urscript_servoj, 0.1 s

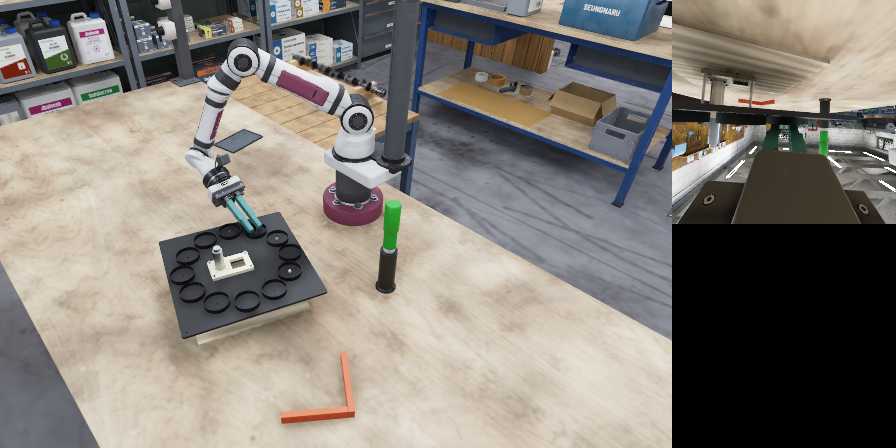R joints 35 54 102 20 98 -9, 327 -8 101, 0 92 -39, -100 2 3, 12. Camera 798 796 810, -54 -58 -61, -74 67 1
servoj([0.6185, 0.9470, 1.7886, 0.3416, 1.7020, -0.1553])
rq_move(216)

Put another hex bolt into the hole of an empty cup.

servoj([0.6185, 0.9412, 1.7908, 0.3399, 1.7051, -0.1539])
